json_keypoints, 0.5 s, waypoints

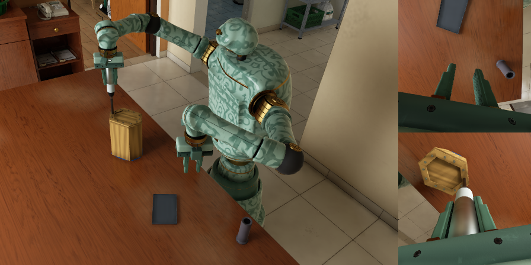R 571 -196 361, 0 0 -100, 98 -18 0, 31. L 435 333 312, 0 0 -100, -97 26 0, 30. Base. Camera 835 1080 1133, -38 -69 -62, -90 42 9
{"right": {"points": [570.6, -196.3, 481.2, 545.8, -191.3, 361.2, 595.6, -200.2, 361.2]}, "left": {"points": [435.1, 333.7, 432.4, 411.2, 339.6, 312.4, 459.2, 326.8, 312.5]}, "base": [0.0, 0.0, 0.000]}

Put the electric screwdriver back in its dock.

{"right": {"points": [569.8, -196.4, 552.8, 559.7, -194.1, 432.8, 579.4, -197.6, 432.8]}, "left": {"points": [434.6, 333.6, 432.8, 410.8, 339.5, 312.8, 458.7, 326.7, 312.9]}}
